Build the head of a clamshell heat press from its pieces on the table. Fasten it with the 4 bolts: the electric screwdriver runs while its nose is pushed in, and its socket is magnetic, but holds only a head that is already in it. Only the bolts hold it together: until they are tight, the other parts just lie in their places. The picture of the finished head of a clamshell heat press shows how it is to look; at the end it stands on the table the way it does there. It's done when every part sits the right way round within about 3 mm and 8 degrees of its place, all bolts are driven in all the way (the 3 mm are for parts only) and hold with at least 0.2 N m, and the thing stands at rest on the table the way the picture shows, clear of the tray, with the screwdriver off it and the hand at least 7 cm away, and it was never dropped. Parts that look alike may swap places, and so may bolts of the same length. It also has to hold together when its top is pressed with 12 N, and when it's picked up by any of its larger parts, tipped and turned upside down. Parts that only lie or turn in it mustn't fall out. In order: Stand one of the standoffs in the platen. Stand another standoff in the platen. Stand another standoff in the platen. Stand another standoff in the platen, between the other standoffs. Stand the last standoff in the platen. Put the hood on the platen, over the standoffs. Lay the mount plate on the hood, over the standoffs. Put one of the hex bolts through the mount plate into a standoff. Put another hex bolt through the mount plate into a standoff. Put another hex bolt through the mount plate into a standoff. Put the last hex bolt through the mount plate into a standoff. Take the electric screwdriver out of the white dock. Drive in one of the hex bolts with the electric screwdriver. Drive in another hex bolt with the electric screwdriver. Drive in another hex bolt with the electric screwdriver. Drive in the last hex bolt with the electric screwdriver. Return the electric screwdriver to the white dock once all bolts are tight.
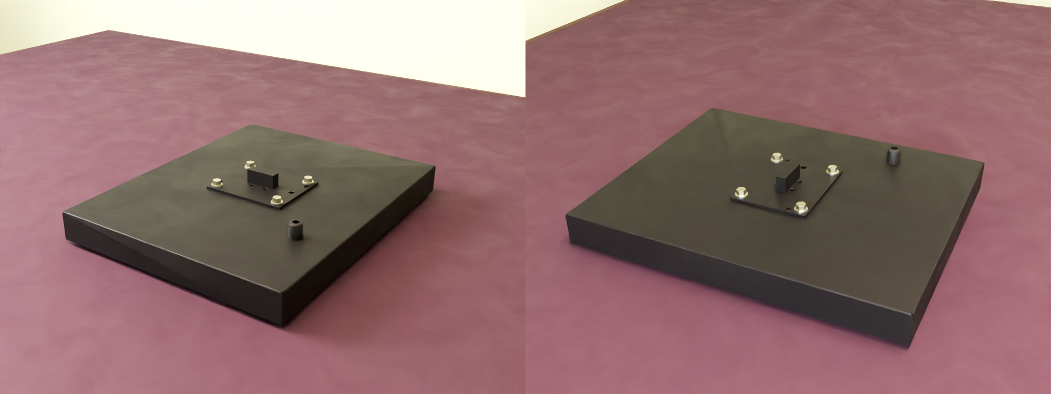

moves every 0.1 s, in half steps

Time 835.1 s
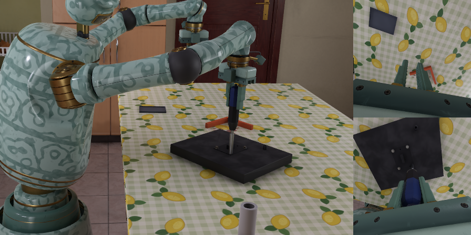C519 R549612609500600500568500427031e506568551 L520604737500600500598500517020e451565753

hold
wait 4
R499502498
hold
hold
R500502500
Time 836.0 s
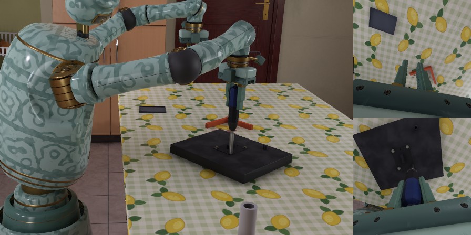C519 R549612609500600500568500427031e506569551 L520604737500600500598500517020e451565753

hold
R498504501
hold
hold
R499502498
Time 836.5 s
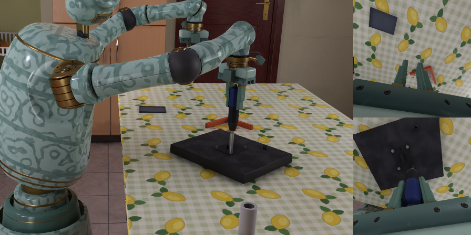C519 R549612609501600499568499427031e506569551 L520604737500600500598500517020e451565753

hold
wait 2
R500504500
hold
hold
R499504498
